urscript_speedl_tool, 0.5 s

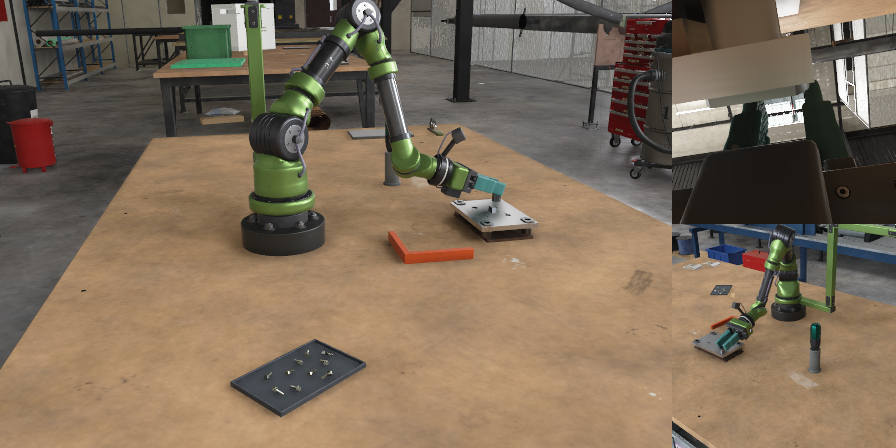R 346 373 1363, 93 32 18, -19 1 98, 29. Camera 1199, -1 32 95, 100 2 0

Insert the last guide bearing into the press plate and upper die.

speedl(in_tool([0.018, 0.001, 0.008, 0.01, 0.19, 0.00]), a=5)
rq_move(255)
